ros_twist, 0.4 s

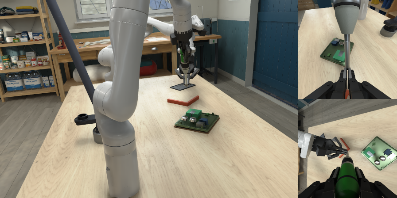R 386 109 1061, 17 44 -88, 4 -90 -44, 37. L 423 210 909, -25 -68 -69, -94 35 -1, 2. Camera 71 -945 1265, 12 93 -34, 99 -16 -7

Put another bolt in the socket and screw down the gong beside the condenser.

right_twist: {linear: {x: 0.000, y: 0.000, z: 0.000}, angular: {x: 0.00, y: 0.00, z: 0.00}}
right_gripper: {position: 0.028}
left_twist: {linear: {x: 0.001, y: 0.003, z: -0.008}, angular: {x: 0.00, y: 0.00, z: 0.00}}
left_gripper: {position: 0.000}
